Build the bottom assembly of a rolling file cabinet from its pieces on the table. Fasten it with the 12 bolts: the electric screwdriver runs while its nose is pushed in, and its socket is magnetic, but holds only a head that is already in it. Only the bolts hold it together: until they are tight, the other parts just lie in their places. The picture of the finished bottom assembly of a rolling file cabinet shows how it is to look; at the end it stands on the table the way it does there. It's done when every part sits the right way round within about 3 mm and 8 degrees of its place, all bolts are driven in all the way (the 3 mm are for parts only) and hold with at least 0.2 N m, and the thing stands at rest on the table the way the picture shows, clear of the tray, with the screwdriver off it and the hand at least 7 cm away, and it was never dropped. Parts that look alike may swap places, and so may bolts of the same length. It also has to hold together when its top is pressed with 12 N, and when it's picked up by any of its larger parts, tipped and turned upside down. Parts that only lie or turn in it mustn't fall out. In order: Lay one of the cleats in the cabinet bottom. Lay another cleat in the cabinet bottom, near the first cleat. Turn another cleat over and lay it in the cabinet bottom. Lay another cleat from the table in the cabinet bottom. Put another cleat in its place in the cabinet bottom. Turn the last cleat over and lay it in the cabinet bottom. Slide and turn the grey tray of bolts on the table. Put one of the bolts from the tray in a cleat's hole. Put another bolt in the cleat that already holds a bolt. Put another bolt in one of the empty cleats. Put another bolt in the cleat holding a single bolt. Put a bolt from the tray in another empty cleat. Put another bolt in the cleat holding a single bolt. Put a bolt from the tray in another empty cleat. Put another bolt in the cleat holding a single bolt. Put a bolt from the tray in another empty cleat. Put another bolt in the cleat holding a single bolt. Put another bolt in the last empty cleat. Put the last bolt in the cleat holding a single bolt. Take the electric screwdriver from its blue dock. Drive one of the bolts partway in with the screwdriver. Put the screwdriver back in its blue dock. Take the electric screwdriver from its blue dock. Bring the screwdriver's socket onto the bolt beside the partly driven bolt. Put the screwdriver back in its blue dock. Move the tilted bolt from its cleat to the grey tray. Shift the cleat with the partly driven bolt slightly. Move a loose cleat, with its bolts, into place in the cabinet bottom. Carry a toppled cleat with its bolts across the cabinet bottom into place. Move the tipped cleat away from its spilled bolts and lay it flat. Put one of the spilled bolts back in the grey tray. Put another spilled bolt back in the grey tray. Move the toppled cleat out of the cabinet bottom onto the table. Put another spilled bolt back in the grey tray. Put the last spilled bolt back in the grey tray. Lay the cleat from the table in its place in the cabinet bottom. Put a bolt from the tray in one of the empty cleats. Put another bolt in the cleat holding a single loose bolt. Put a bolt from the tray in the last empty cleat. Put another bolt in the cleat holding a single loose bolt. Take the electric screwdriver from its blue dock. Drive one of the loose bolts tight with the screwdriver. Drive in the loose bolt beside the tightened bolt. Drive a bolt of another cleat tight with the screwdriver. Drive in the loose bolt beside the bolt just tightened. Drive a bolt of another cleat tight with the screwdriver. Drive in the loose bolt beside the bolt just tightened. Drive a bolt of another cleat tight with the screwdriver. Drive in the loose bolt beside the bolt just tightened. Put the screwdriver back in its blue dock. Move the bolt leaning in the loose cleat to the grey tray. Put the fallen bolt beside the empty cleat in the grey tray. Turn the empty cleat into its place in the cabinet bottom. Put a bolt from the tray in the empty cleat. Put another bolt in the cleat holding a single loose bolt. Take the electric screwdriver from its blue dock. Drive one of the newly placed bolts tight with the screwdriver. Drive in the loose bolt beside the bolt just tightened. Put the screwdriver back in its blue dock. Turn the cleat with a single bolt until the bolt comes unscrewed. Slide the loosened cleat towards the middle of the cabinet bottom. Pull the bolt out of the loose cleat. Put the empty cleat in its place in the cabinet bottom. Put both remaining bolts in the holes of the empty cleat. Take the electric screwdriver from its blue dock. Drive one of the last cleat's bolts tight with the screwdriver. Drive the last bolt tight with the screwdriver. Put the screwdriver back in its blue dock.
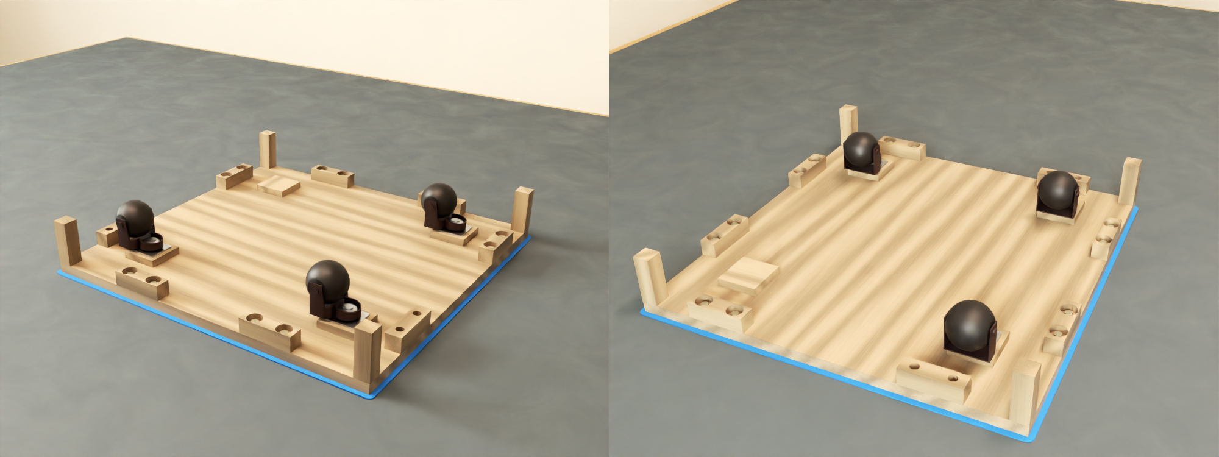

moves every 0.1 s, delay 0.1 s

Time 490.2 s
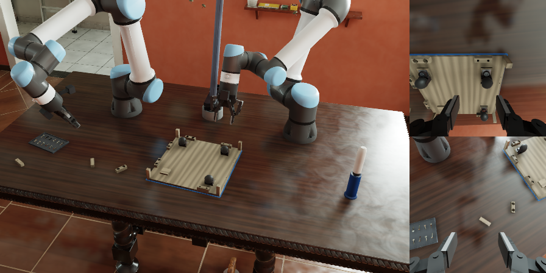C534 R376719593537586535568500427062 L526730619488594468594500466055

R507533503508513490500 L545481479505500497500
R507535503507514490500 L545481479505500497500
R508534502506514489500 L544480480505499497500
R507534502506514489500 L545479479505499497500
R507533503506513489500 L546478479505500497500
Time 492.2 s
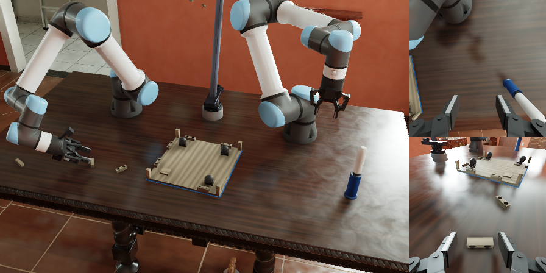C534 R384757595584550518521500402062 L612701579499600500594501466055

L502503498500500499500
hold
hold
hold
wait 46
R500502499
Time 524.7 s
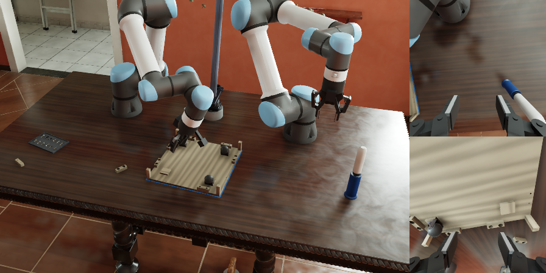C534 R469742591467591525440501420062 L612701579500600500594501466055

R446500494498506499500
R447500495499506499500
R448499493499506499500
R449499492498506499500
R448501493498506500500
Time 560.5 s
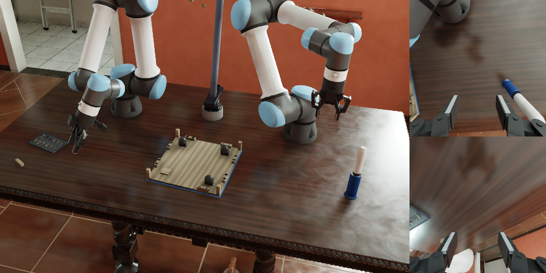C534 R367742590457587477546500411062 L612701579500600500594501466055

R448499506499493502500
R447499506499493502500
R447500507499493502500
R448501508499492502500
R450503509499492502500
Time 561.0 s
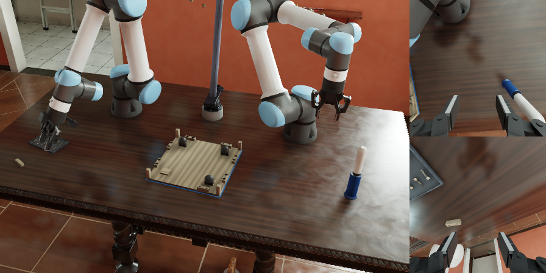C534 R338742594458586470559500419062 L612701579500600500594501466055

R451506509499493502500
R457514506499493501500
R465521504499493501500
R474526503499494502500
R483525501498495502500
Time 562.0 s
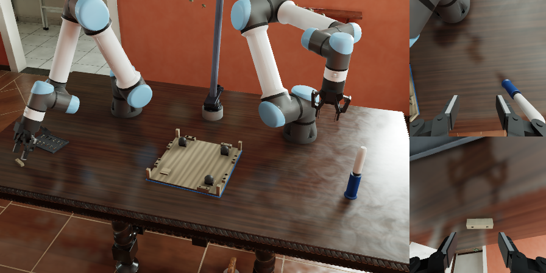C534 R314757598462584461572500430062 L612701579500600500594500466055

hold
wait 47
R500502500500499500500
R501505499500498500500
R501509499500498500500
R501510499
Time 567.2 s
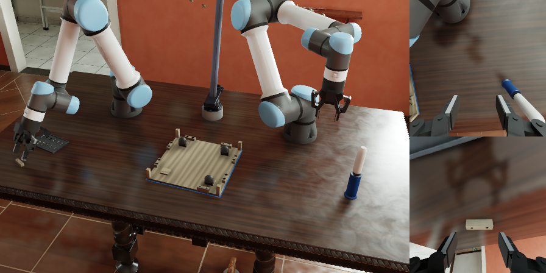C534 R314759597463584460573500431062 L612701579500600500594500466055

R501510499500499500500
R500508499
R500506500
R500504500
hold
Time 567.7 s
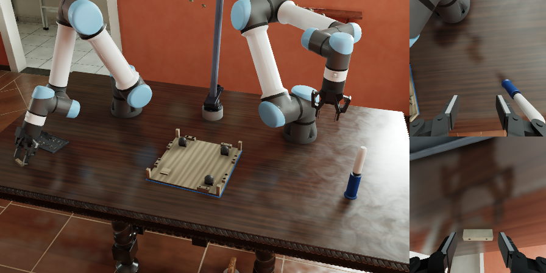C534 R315763597463584460574500432062 L612701579500600500594500466055

hold
R500500500500500500472
hold
hold
hold
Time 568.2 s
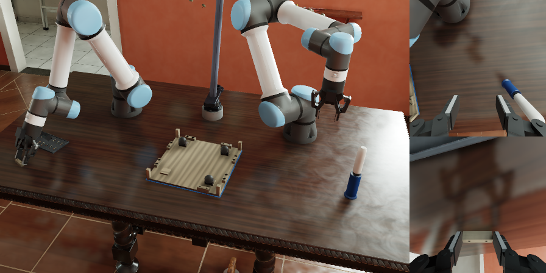C534 R315763597463584460574500432045 L612701579500600500594500466055

hold
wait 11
R500498500
R500495500
R499493500501500499500
R499491499503500498500
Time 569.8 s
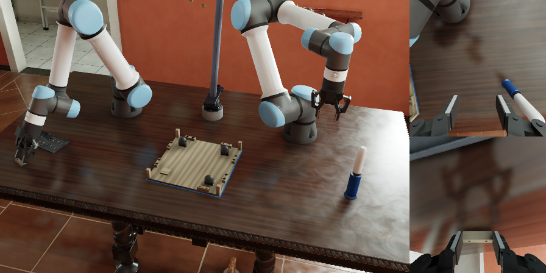C534 R314762597463584460574500432045 L612701579500600500594500466055

R499490499505500496500
R499491500508500493500
R498493499511500490500
R499497499513501488500
R499499499514501487500
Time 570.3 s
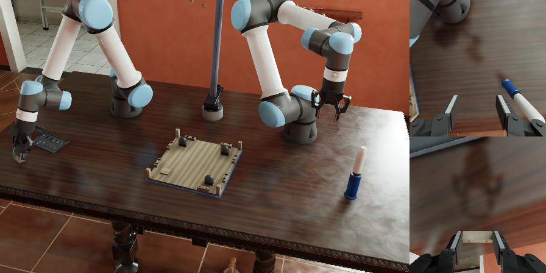C534 R314758597476594474573500432045 L612701579500600501594500466055

R498499499514500487500
R498499499515500487500
R499500499515500487500
R500500499515500487500
R500500499514501486500
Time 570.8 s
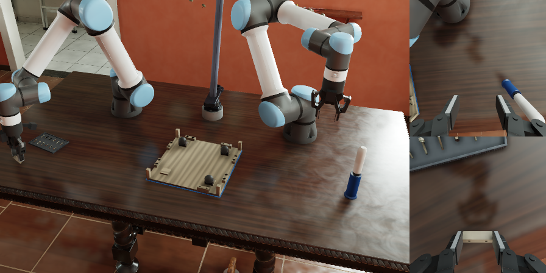C534 R313758596500600500573501432045 L612701579500600500594500466055

R499500499514501486500
R498501499514500486500
R498501499515500487500
R499501498515500487500
R499501498514500486500
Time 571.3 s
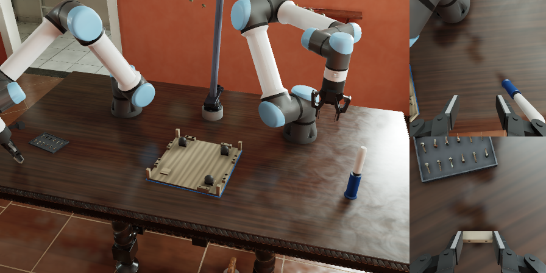C534 R312758595521595524573501431045 L612701579500600500594500466055

R499501499514501486500
R498501499514501486500
R498502498515501486500
R498503499515500486500
R499502499515500486500
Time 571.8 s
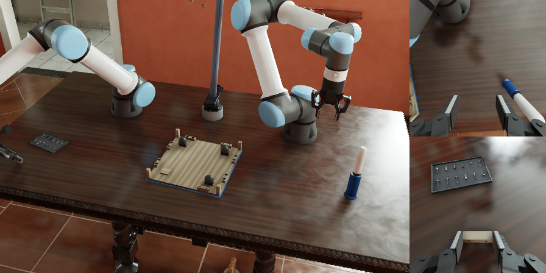C534 R311758594545575548572500431045 L612701579500600500594500466055

R499501499513501487500
R499502499511501489500
R498502499509500491500
R499502499506500494500
R500502499503500497500
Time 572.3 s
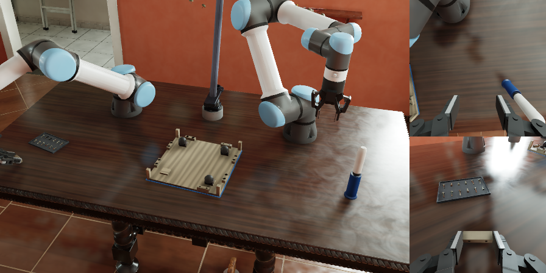C534 R310759594557557559572500431045 L612701579500600500594500466055

R500501500
R500501500501500499500
hold
hold
hold
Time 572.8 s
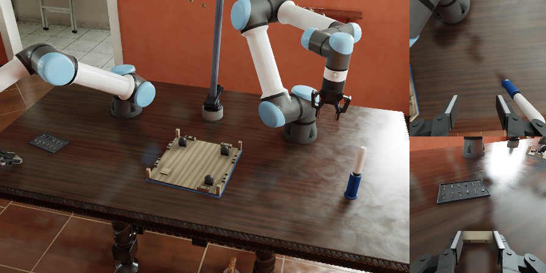C534 R311759594558555560572500431045 L612701579500600500594500466055

hold
R500501500
R500503500
R500505500
R501505500
R501505500
R500506500
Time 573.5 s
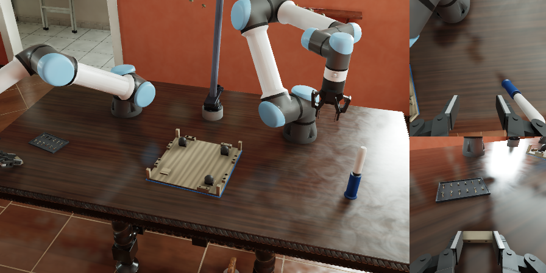C534 R311761594558555560572500431045 L612701579500600500594500466055

R500507500
R500506500
R499505499
R500500500
hold
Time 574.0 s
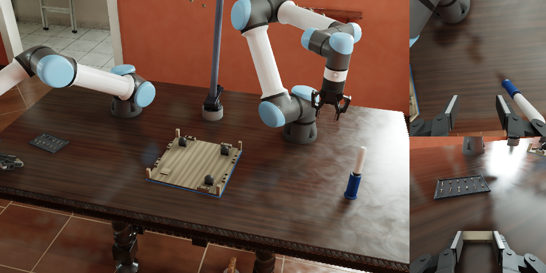C534 R311763594558554561572500431045 L612701579500600500594500466055

R500500500
hold
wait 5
R499500500500500500517
hold
hold
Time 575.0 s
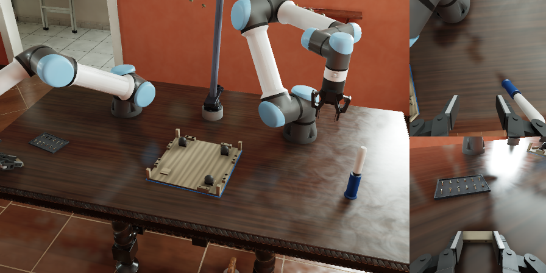C534 R310763594558555560572500431056 L612701579500600500594500466055

hold
hold
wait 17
R500498500
R500496500499500501500
R500494500497500503500
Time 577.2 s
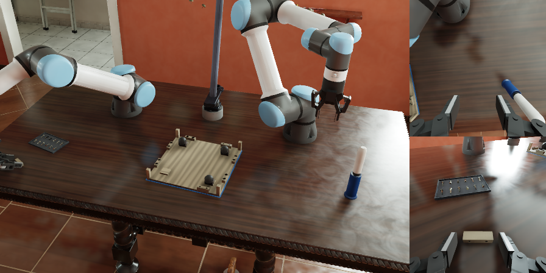C534 R311762594558555560572500431062 L612701579500600500594500466055

R501493500494500505500
R501494501491500508500
R501495501489500510500
R502497501488500512500
R502498502487500513500
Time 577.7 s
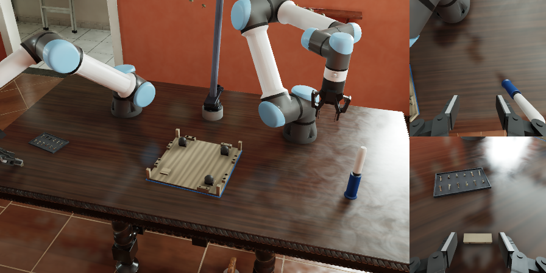C534 R311760594548572550572500431062 L612701579500600501594500466055

R502498502486500514500
R501498501485500514500
R501498501485500514500
R501499502486500514500
R501498502486500514500
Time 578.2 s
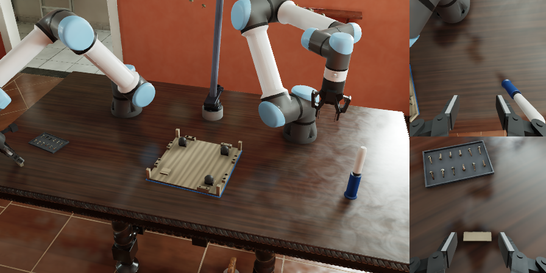C534 R312759595528592529572500431062 L612701579500600501594500466055

R501498502486500514500
R501498502486500514500
R502499501486500513500
R502499501486500513500
R502499501486500513500
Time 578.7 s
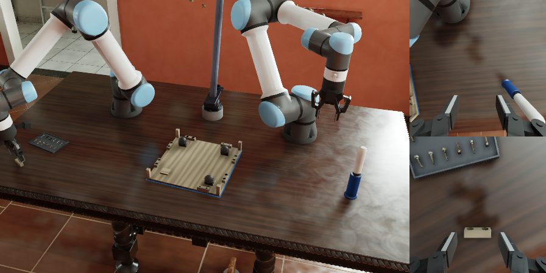C534 R313758596504600504572500430062 L612701579500600500594500466055

R501499501486500514500
R501499502486500514500
R502499502486500513500
R502499501486500513500
R501499502486500513500
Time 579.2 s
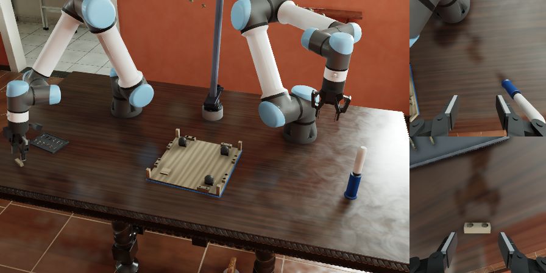C534 R314757597479596479572500430062 L612701579500600500594500466055

R500500502487500512500
R500500501489500511500
R501500501491500509500
R501500501494500506500
R500501500496500503500
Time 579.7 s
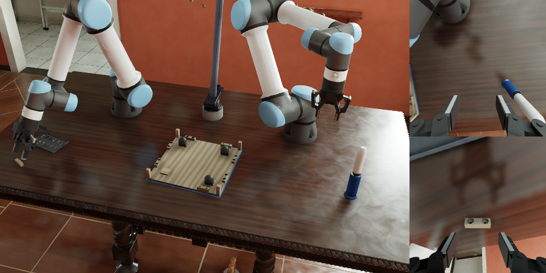C534 R315756598463585462572500430062 L612701579500600500594500466055

hold
hold
hold
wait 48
R499503500
R499506500
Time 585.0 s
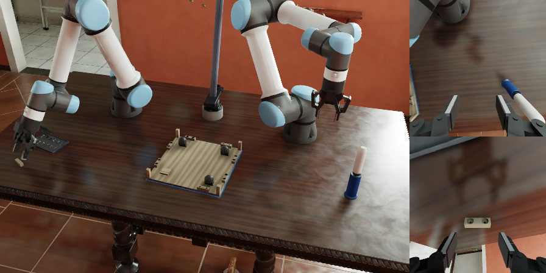C534 R314757597462584461572500430062 L612701579500600500594500466055

R499509500500501501500
R500510499
R500510499
R500508500
R500506501
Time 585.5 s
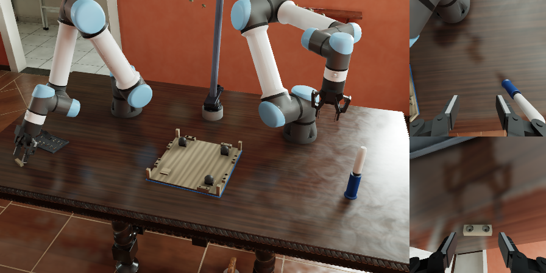C534 R314762597461584461571501430062 L612701579500600500594500466055

R499503501
hold
R500501500
R500500499500500500472
hold
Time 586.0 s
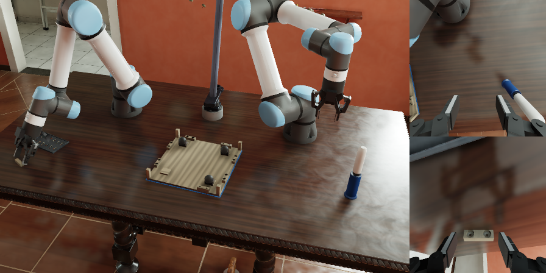C534 R314763597461584461571500430061 L612701579500600500594500466055

R500500500
hold
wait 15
R500499500
R500497500
R501492500500500499500
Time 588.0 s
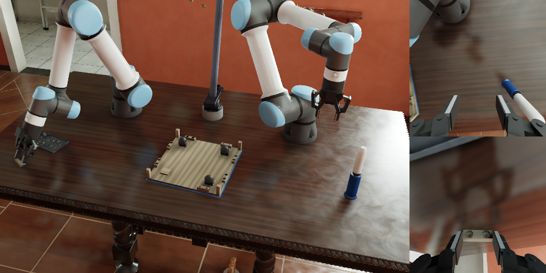C534 R314762597461584461571500430045 L612701579500600500594500466055

R502484499501499498500
R504476499503499497500
R508469499506498495500
R514467499508497493500
R523469496509497492500
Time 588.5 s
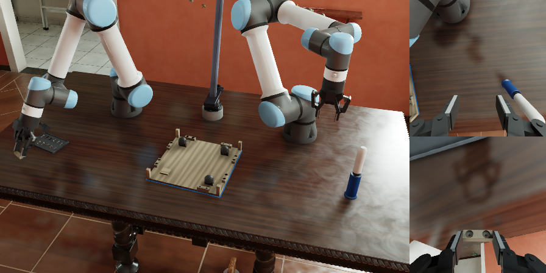C534 R317749597468589466573500432045 L612701579500600501594500466055

R534476493510497491500
R543486491511496491500
R548494489511496490500
R552498488512496490500
R554499487512496490500
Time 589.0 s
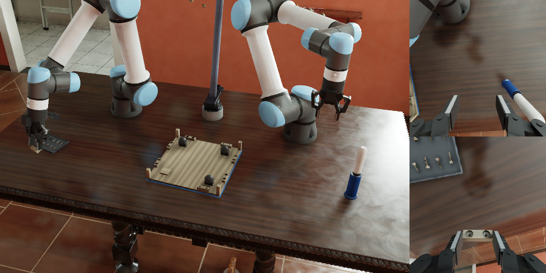C534 R341743592486597483578500437045 L612701579500600501594500466055

R554499488511496491500
R554499488511496491500
R553500487512496491500
R554501487512496491500
R554501487512496491500
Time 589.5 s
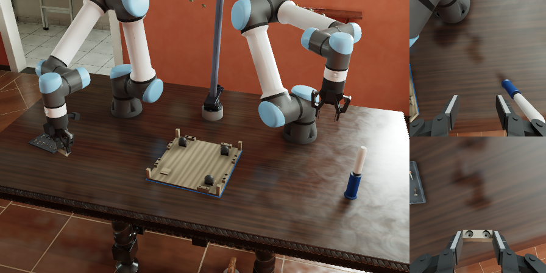C534 R370742585501600504582501443045 L612701579500600501594500466055

R554500486512497491500
R554501487512497491500
R553502488512496491500
R553503488512496491500
R552503487512497492500
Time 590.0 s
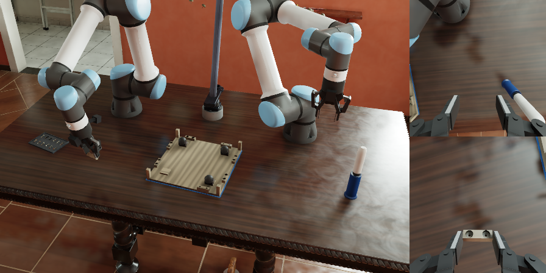C534 R399742578514595526586501449045 L612701579500600500594500466055

R552502487512497492500
R553502486513496492500
R553501486513497492500
R553501487513497492500
R552501487513497493500
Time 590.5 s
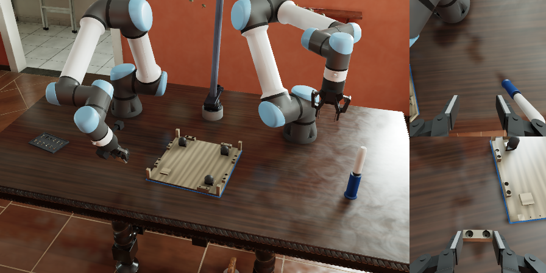C534 R427742571523584548590501456045 L612701579500600500594500466055

R552502487514497493500
R550503487513496493500
R548508488513496493500
R542516490514497493500
R533524492514498494500
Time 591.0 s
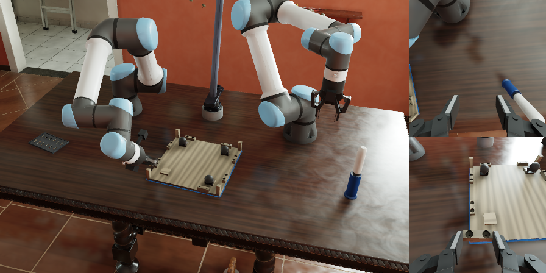C534 R453744565527568568593500463045 L612701579500600500594500466055

R522528494512498495500
R514527496509498496500
R507522498506499497500
R503515499503499498500
R501507499501500499500
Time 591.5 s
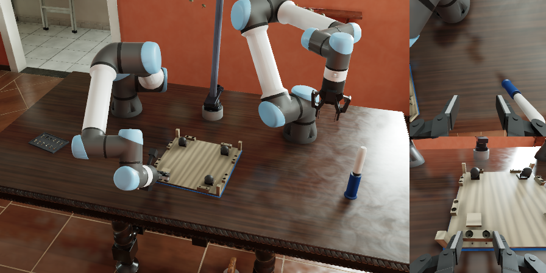C534 R460756564529555579594500466045 L612701579500600500594500466055

hold
hold
hold
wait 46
R500502500
R500504500
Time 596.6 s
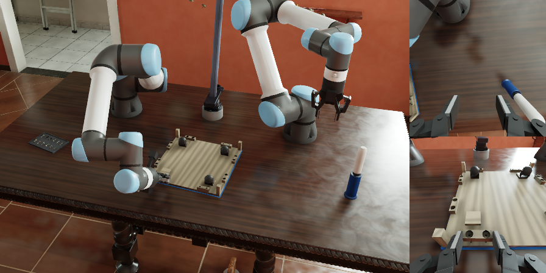C534 R460756563529555578594500466045 L612701579500600500594500466055

R500505499
R501506499
R501506499
R501506500500499500500
R500505500
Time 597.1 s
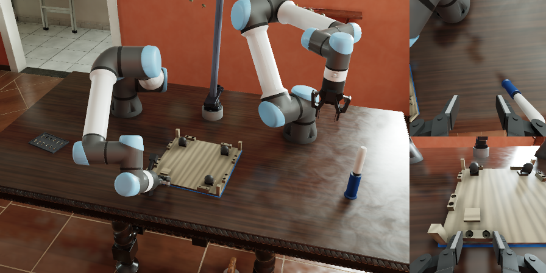C534 R460759563529555579594500466045 L612701579500600500594500466055

R500505500
R499505500
hold
R500500500
hold
hold
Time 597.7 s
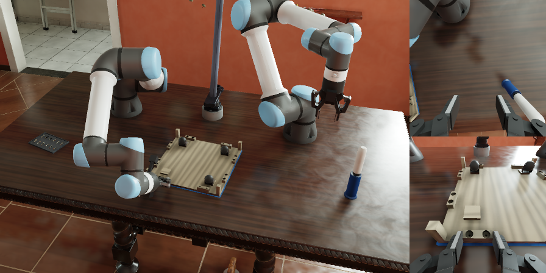C534 R460761563528555579594500466045 L612701579500600500594500466055

hold
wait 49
R500501500500500500514
R500501500500500500510
hold
hold
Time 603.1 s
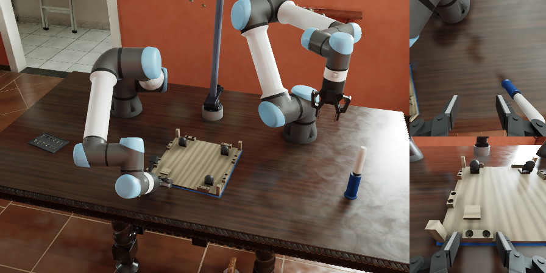C534 R460761563528555579594500466056 L612701579500600500594500466055

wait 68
R500499501
R500496501
R499492500
R498484499499500501500
R497476499498500501500
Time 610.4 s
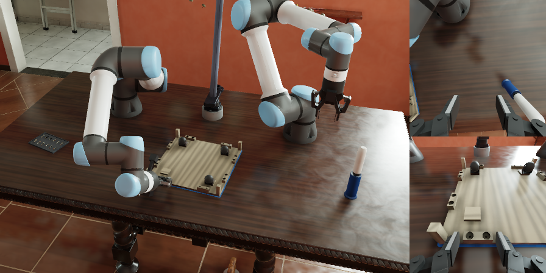C534 R460759563528555579594500466055 L612701579500600500594500466055

R494468501496500501500
R488467504495499502471
R477471508493499503500
R467481512493499503500
R458489515492499502500
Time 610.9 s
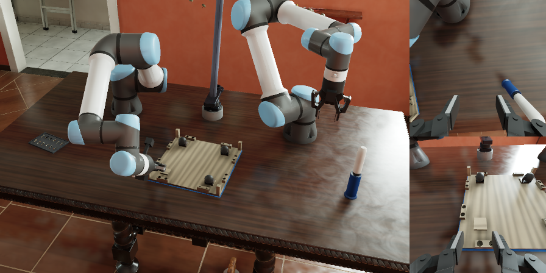C534 R452743566525563573594500467025 L612701579500600501594500466055

R453497517492498502500
R451500519492499503500
R450501520492499504500
R449500520491498504500
R449499520491498503500
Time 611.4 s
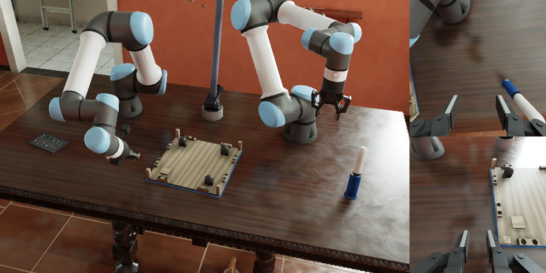C534 R426742576521574564595500469026 L612701579500600500594501466055

R449498519491498503500
R448497519492498503500
R449496520492498503500
R450496520491499503500
R450495519491499504500
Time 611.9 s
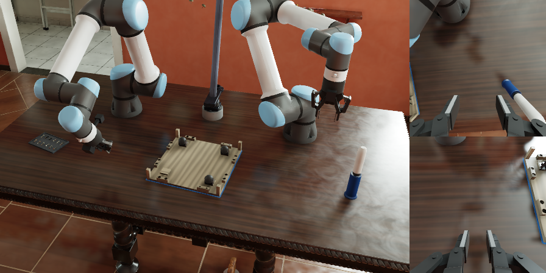C534 R399741587516584552596499471026 L612701579500600500594501466055

R449494519492498504500
R451495518492498503500
R453498517492498503500
R460503514492499503500
R469508511493499503500
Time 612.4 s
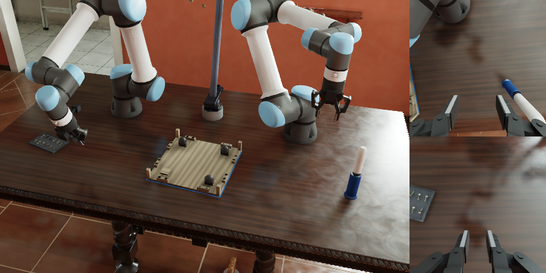C534 R372739597511592538596499473026 L612701579500600500594501466055

R480510507496499502500
R489509503497499502500
hold
R499502500
hold
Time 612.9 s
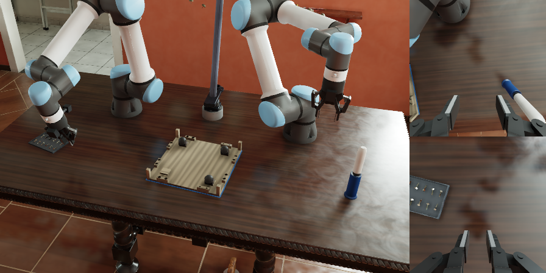C534 R365743600509594532597500474026 L612701579500600500594500466055

hold
hold
hold
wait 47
R498500502501501499500
R495502505503502499500
